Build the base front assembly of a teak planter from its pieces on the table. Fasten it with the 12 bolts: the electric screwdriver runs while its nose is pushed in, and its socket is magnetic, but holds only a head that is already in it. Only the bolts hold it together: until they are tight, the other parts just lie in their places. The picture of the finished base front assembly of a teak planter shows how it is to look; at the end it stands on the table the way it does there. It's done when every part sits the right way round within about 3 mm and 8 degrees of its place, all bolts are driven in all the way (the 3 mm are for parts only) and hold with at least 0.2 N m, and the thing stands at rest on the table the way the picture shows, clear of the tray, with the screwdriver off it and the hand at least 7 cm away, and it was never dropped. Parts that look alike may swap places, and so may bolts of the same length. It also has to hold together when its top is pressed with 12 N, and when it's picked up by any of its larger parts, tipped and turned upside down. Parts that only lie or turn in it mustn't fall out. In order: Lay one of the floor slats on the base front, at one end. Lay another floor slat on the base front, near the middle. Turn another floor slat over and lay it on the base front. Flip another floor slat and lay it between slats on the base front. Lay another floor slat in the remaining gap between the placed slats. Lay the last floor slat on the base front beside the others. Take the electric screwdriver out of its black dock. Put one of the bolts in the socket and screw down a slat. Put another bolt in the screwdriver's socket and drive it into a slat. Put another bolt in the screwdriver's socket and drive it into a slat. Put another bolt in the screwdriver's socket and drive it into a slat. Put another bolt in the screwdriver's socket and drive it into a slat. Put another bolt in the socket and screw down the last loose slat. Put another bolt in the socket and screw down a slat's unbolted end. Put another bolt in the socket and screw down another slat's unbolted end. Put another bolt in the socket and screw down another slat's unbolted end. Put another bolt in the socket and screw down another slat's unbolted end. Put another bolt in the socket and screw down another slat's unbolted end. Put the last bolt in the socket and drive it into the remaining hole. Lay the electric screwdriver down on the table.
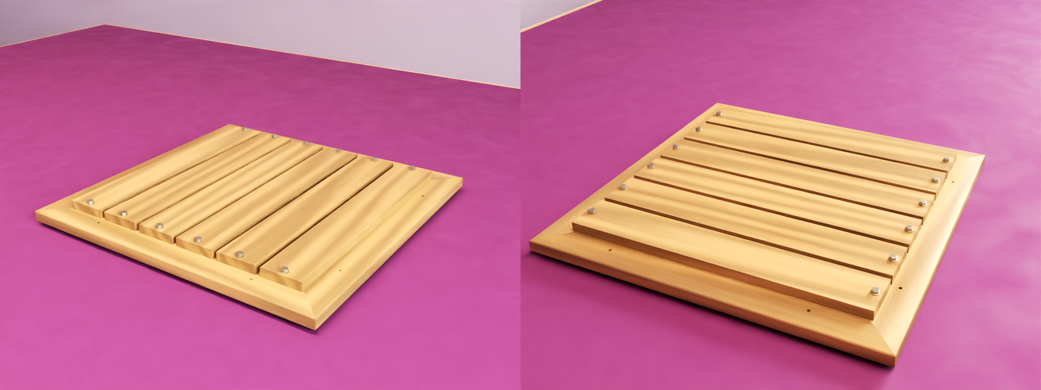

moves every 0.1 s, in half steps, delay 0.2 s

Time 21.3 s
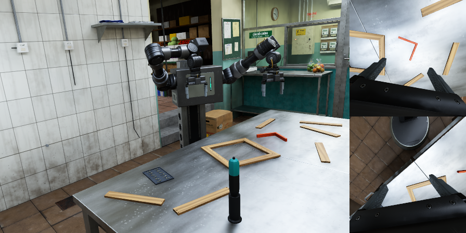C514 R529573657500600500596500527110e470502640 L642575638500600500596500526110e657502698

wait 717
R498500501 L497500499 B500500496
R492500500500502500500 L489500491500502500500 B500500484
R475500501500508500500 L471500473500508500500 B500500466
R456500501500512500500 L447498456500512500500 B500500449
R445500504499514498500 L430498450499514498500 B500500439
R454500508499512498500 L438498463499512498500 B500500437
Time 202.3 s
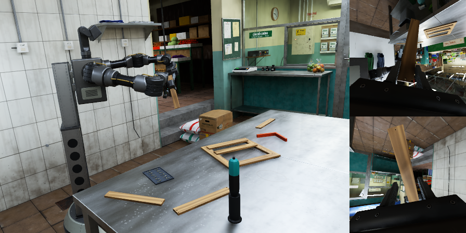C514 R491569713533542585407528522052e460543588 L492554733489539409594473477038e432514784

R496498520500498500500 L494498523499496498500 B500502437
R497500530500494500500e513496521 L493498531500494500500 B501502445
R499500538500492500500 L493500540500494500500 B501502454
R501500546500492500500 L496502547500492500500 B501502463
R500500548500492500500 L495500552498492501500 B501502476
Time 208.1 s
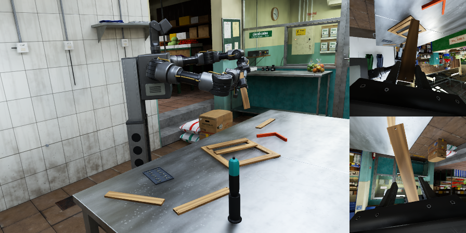C514 R610571688547542578412528538055e555544575 L612554705474540412588473462038e565519780

R510510520
R505506511
R502502506
hold
hold
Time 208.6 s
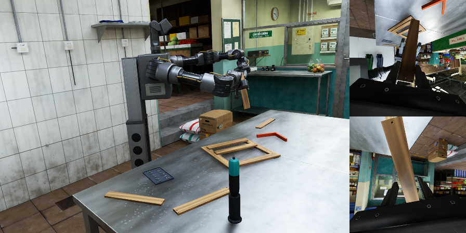C514 R612573693547542578412528538050e557546580 L612554705474539412588473462038e565519780

hold
hold
R499500498
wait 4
R500500500500498500494
hold
R500500500500500500500
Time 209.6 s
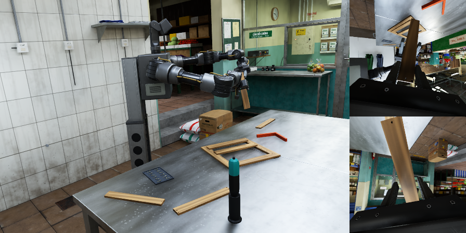C514 R612573693547542578412528538050e556546580 L612554705474539412588473462038e565519780

R498498501500500500494
hold
R500498500500500500494
R500500500
hold
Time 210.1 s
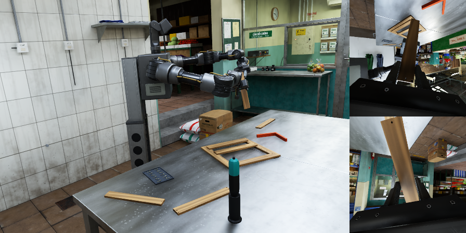C514 R612573693546542578412528538039e556546580 L612554705473539412588473462038e565519780

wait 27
L500500500500500500516
hold
hold
hold
R496496495 L501498502
R489490485 L503498510
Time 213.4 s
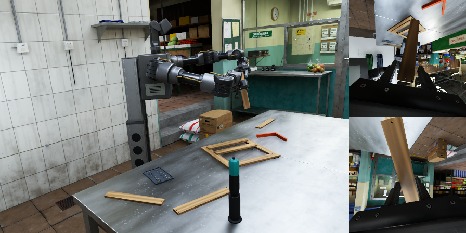C514 R612573693547542578412528538038e556546580 L612554705474539412588473462054e565519780

R481488466501502502500 L506496519
R477498444497504509500 L511496530
R475514426493506517500e477476446 L513498536
R478532415489510524500 L512504540500498500500
R480544408488512529500 L508512539500496500500
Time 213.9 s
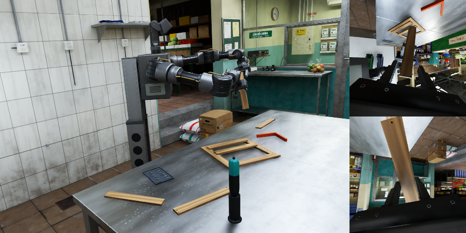C514 R608573682546546576411523540038e553543571 L614553711474539412588473462054e565515779

R479550406487514531500 L501524537500494500500
R478550402485514532500 L494536533500490500500
R476548403485514532500e475472460 L485548528500488500500
R478546402485516532500 L480556525500486500500
R480548401482518531500 L479560525500486500500
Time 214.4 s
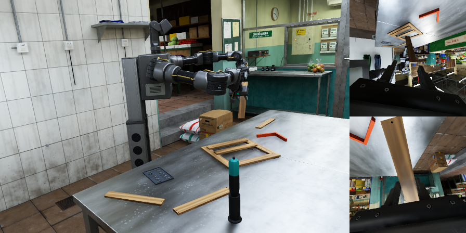C514 R602585658539566564413505549038e545538559 L613561719480539410591474468054e561522788

R481550399482520531500 L479560525500484500500
R479550400482520529500 L479560525500484500500
R478550400482520529500 L477560526500484500500
R480548401481520527500 L476560524500486500500
R478546402482520524500e485488484 L478560524500486500500
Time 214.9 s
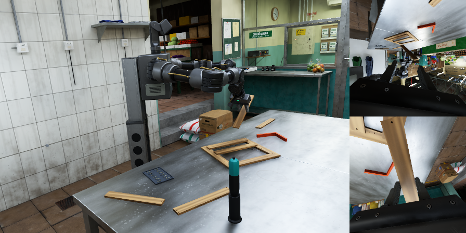C514 R597598632529583547423492563038e540535552 L608576726492540409594474480054e550540804

R479546400480522523500 L478562524500486500500
R477546398480524523500 L477564526500484500500
R476546401480524523500 L476564524500484500500
R478544400479522521500 L479562525500484500500
R477546398477524520500 L479562525500486500500
